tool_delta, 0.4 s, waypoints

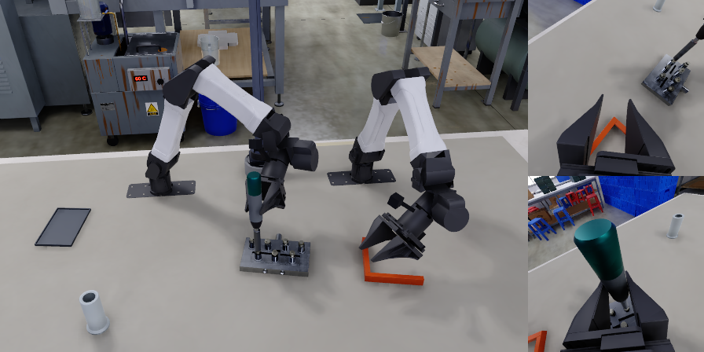R -30 671 819, -30 41 -86, -94 2 34, 31. L 220 738 751, -69 64 -35, -44 2 90, 40. Camera 847, -1 58 81, 100 1 0

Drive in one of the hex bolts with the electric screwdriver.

R497499502500499501490 L500500500500500500500
